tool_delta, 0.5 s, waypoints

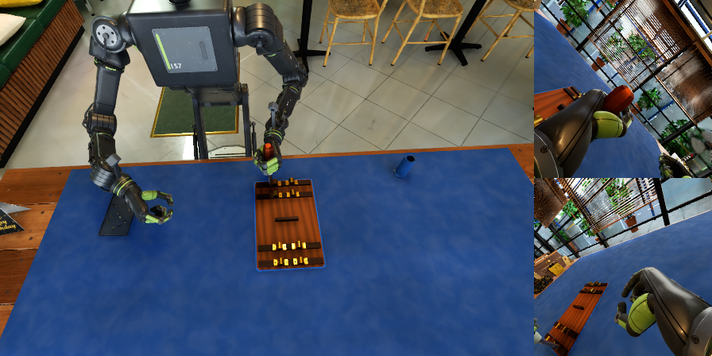R -288 698 339, 90 42 11, 12 0 -99, 2, tips 17 34 107, 18 59 108, 7 43 75, -10 40 66, -21 39 60. L -60 652 444, -75 -2 -66, -66 10 74, 0, tips 35 -63 103, 20 -37 69, 5 -36 69, -9 -32 65, -21 -30 63. Base. Camera 824, -2 85 53, 100 2 0

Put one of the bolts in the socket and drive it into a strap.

R500500500500500500499t500501500i500500500m500500500r500500500l500500500 L502499498500501499500t499498499i501490489m499490488r498489486l500489484 B500500500
